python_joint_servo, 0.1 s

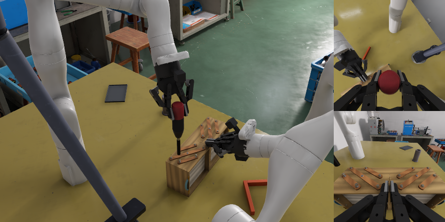R joints -10 50 -16 121 -76 58 -13, 389 -31 144, -13 92 -37, 99 14 0, 4. L joints 27 3 -8 105 -31 69 -90, 258 8 339, -21 -45 -87, -91 41 0, 35. Camera -348 -544 945, 57 56 -60, 68 -73 -4
right.servo_j([-0.168, 0.872, -0.282, 2.117, -1.325, 1.015, -0.231])
right.gripper.move(0.004)
left.servo_j([0.476, 0.054, -0.138, 1.841, -0.543, 1.200, -1.575])
left.gripper.move(0.035)

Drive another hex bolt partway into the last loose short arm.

right.servo_j([-0.165, 0.874, -0.279, 2.119, -1.325, 1.006, -0.228])
right.gripper.move(0.007)
left.servo_j([0.476, 0.056, -0.138, 1.838, -0.545, 1.197, -1.575])
left.gripper.move(0.021)
